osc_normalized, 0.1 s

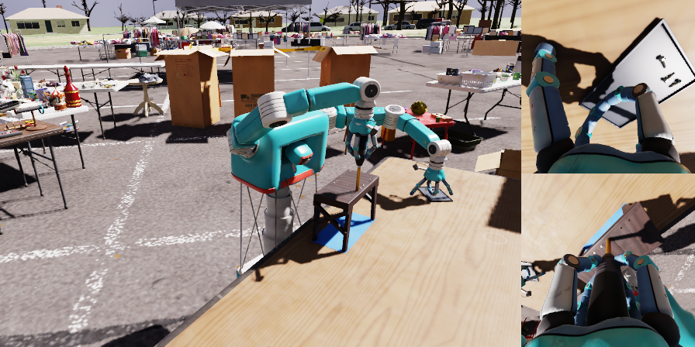R 485 -124 321, 0 1 -100, -98 -17 0, 28, tips 0 -21 122, 21 0 123, 0 21 122, -20 0 122. L 555 391 15, 0 0 -100, -69 73 0, 0, tips 0 6 110, 85 0 117, 0 -6 110, -85 0 117. Base. Camera 1070 -1144 722, -67 64 -38, 70 71 -2

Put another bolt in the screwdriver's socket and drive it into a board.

[0.000, 0.000, 0.000, 0.000, 0.000, 0.000, 0.80, 0.000, 0.000, 0.000, 0.000, 0.000, 0.000, 0.000, 0.000, 0.000, 0.000, 0.000, 0.000, 0.001, 0.002, 0.004, 0.000, 0.000, 0.000, 1.00, 0.000, -0.006, -0.003, -0.011, 0.000, 0.005, 0.000, 0.007, -0.002, 0.000, 0.000, 0.000, 0.000, 0.000, 0.000]
